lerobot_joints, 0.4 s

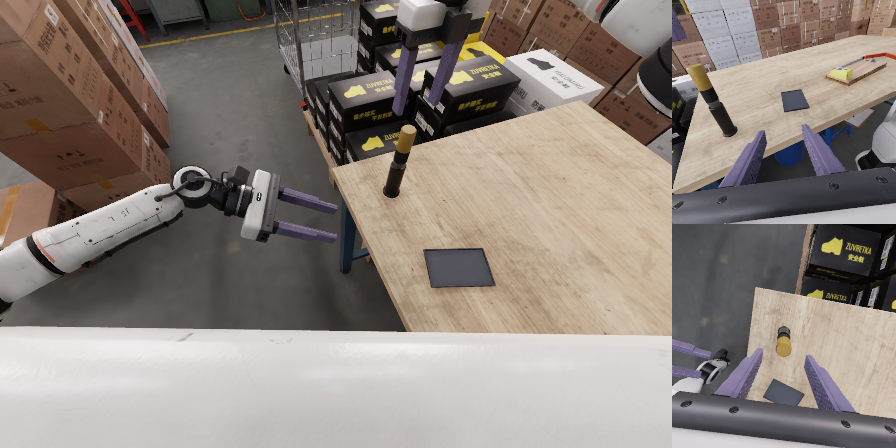R joints 95 15 -84 49 88 -98 12, 611 -150 279, 0 0 -100, 39 -92 0, 70. L joints 39 45 -63 96 -63 46 -76, 424 17 128, 0 -90 -43, -100 0 0, 60. Torso joints 402. Base. Camera 138 1 596, 52 1 -86, 1 -100 0
{"right_j1.pos": 94.6, "right_j2.pos": 14.9, "right_j3.pos": -83.7, "right_j4.pos": 49.1, "right_j5.pos": 88.4, "right_j6.pos": -98.2, "right_j7.pos": 11.6, "right_grip.pos": 55, "left_j1.pos": 39.4, "left_j2.pos": 45.1, "left_j3.pos": -63.1, "left_j4.pos": 96.2, "left_j5.pos": -62.8, "left_j6.pos": 46.1, "left_j7.pos": -75.6, "left_grip.pos": 47, "t1.pos": 402.5, "forward.pos": 0.0, "left.pos": 0.0, "turn_left.pos": 0.0}

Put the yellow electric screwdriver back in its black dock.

{"done": true}
